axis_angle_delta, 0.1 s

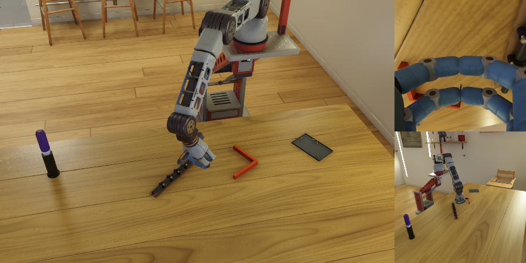R 760 -350 63, -14 35 -93, -77 -62 -12, 0, tips 18 -6 129, 18 4 129, -18 7 130, -18 -7 130. Base. Camera 1802 -615 1125, -75 17 -64, 22 98 1

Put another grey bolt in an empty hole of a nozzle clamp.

position: 0.0 -1.9 -0.2; rotation: -0.19 0.10 -0.98 9.2; gripper: 0.0; thumb: 0.0 0.9 -0.7; index: 0.0 -1.5 -1.1; middle: 0.0 -1.7 -1.2; ring: 0.0 1.7 -1.2
base: 0.0 0.0 0.0
